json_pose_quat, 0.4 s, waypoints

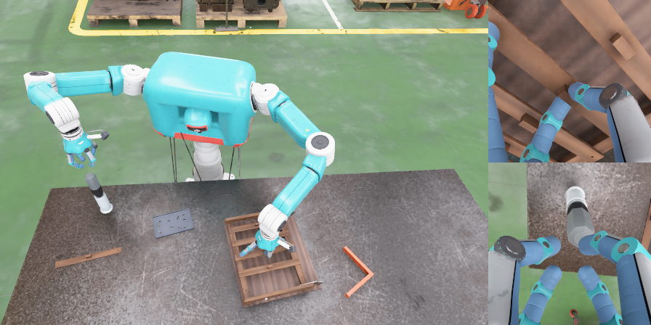R 443 -293 271, 0 0 -100, 92 -39 0, 26, tips 0 -20 123, 20 0 123, 0 20 123, -20 0 123. L 546 349 55, 0 -1 -100, 92 39 0, 2, tips 0 8 123, 75 0 122, 0 -7 123, -85 0 118. Base. Camera 1057 310 1105, -65 -7 -76, -16 99 4
{"right": {"position": [0.443, -0.293, 0.271], "rotation": [0.002, 0.833, 0.553, 0.001], "gripper": 0.026, "thumb": [0.000, -0.020, 0.123], "index": [0.020, 0.000, 0.123], "middle": [0.000, 0.020, 0.123], "ring": [-0.020, 0.000, 0.123]}, "left": {"position": [0.546, 0.349, 0.055], "rotation": [0.003, 0.553, 0.833, -0.004], "gripper": 0.002, "thumb": [0.000, 0.008, 0.123], "index": [0.075, 0.000, 0.122], "middle": [0.000, -0.007, 0.123], "ring": [-0.085, 0.000, 0.118]}, "base": [0.000, 0.000, 0.000]}

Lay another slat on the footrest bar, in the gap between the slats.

{"right": {"rotation": [0.002, 0.831, 0.557, 0.001], "gripper": 0.027}, "left": {"position": [0.547, 0.351, 0.054], "gripper": 0.000, "thumb": [0.000, -0.005, 0.115], "index": [0.075, 0.000, 0.121], "middle": [0.000, 0.011, 0.110], "ring": [-0.084, 0.000, 0.118]}, "base": [0.000, 0.000, 0.001]}
